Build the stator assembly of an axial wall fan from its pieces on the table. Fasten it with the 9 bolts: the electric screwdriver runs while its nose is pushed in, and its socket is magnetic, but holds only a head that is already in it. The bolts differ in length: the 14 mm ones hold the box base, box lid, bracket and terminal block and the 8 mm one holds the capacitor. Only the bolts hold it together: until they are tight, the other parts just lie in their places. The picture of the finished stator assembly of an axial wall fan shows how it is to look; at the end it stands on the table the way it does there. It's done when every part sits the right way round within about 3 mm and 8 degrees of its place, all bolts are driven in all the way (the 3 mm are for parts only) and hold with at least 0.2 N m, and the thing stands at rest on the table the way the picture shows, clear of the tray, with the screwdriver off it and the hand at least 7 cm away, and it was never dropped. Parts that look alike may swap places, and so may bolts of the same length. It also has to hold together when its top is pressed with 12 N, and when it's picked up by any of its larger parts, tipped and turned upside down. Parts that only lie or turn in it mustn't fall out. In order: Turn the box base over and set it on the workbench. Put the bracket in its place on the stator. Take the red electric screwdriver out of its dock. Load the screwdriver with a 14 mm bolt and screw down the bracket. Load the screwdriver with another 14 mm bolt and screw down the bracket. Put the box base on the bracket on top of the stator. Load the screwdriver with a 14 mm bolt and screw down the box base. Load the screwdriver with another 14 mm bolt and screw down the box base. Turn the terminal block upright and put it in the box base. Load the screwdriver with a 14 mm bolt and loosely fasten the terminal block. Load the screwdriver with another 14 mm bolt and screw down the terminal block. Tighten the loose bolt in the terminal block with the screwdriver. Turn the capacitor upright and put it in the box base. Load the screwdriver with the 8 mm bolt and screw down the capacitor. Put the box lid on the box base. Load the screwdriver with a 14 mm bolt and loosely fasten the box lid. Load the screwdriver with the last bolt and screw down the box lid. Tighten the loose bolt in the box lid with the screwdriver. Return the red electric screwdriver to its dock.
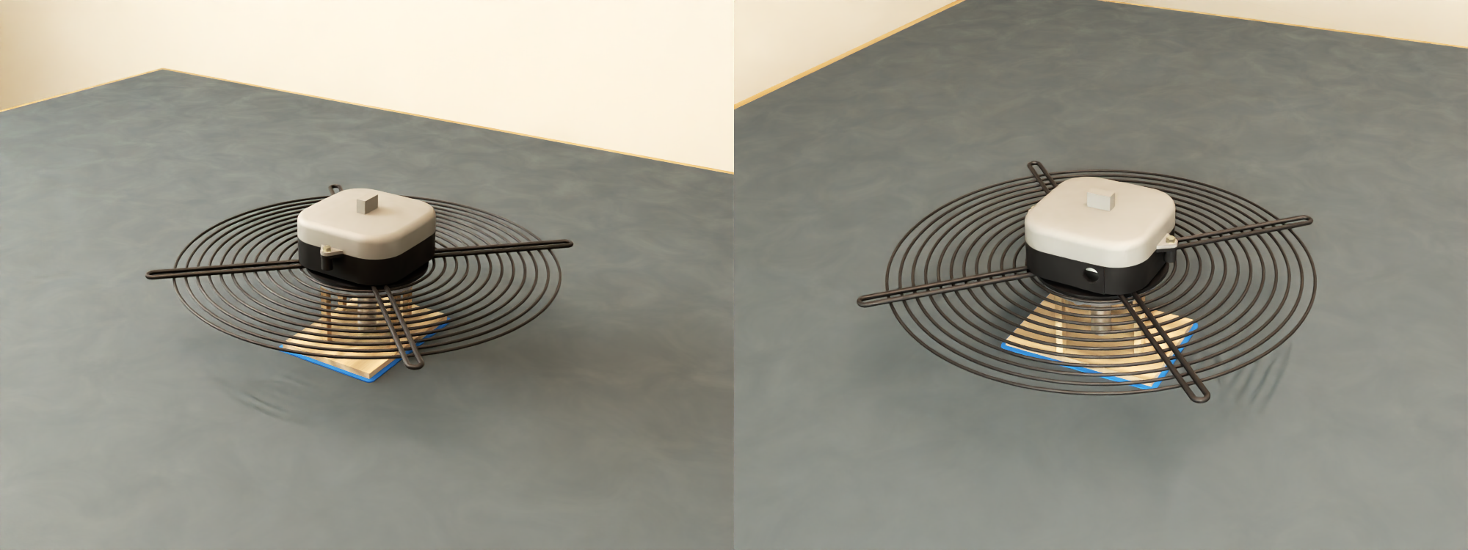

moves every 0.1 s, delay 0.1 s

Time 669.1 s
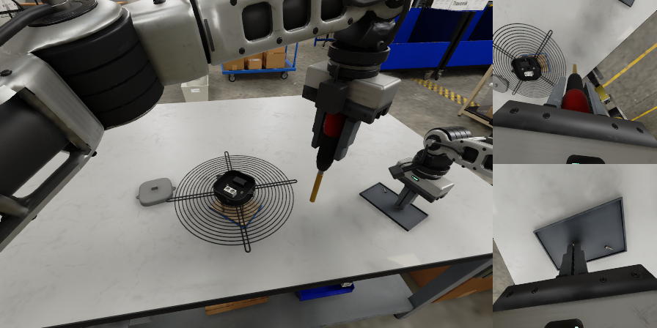C539 R609616345500600500462500592002e613545275 L535553323500600500562500421035e469511298 E500540

R476472492500504513500
R461478486499506522500
R450484482498508528500
R446488482497509531500
R446489483497509532500
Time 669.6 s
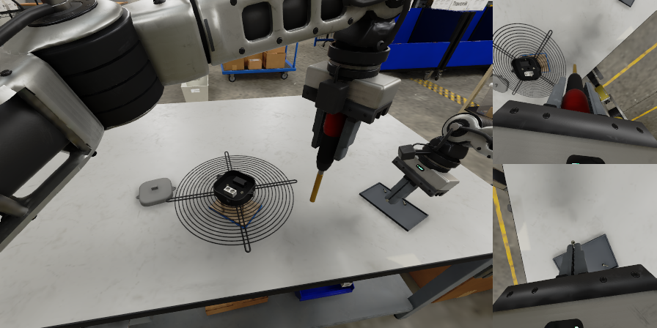C539 R590604338466594500474490596002e618542268 L535553323500600500562500421035e469511298 E500540

R448488484496509532500
R450487484494508532500
R450488483494507532500e503510489
R450488481494506532500
R450485482493505532500
